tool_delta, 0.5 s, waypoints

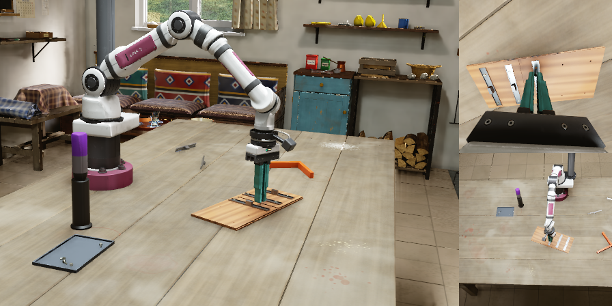R 97 444 1307, 1 100 0, -76 0 -64, 5. Camera 1242, 1 25 97, 100 -4 0

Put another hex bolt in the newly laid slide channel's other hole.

R509501504500500500495
